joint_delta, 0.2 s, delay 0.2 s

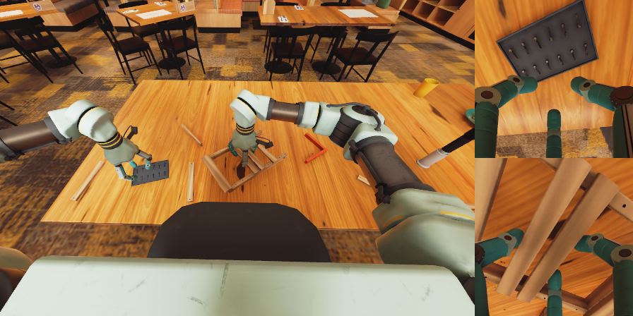R joints 78 15 -88 94 -137 109 98, 481 -13 78, 0 0 -100, -58 81 1, 59, tips 0 -46 147, 28 18 145, -28 17 145. L joints 86 71 -97 116 -126 96 -51, 403 380 90, 0 0 -100, 39 -92 0, 46, tips 0 31 147, 27 -15 147, -27 -15 147. Torso joints 330. Base. Camera 99 4 595, 58 1 -81, 2 -100 0

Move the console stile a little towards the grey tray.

R450487503499454495572485t500519497i498488497m500488498 L502500500501500502499501t500499500i500500500m500500500 T499
